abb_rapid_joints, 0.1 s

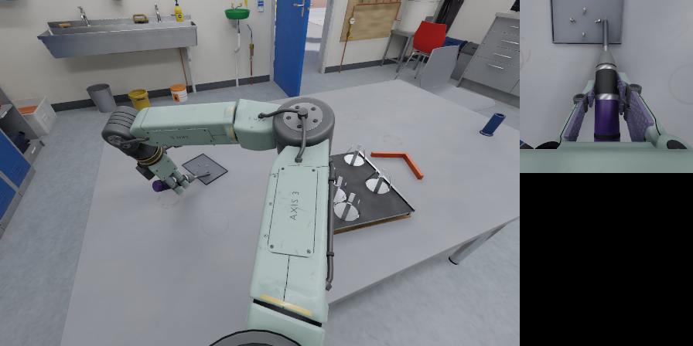R joints 21 108 -95 102 -92 86 125, 737 224 61, 31 -12 -94, -68 -72 -13, 32. Torso joints 563. Base. Camera 240 -4 540, 74 -3 -67, -4 -100 0
MoveAbsJ [21.1,108.4,-94.6,101.7,-91.7,86.0,125.2], vmax, fine, tool0;
g_MoveTo 32.2;
Set_torso [563.3];
Set_base [0.0,0.0,0.0];

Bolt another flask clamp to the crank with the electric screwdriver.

MoveAbsJ [21.7,108.2,-94.4,100.9,-91.4,85.8,124.0], vmax, fine, tool0;
g_MoveTo 20.1;
Set_base [0.1,-0.1,0.0];
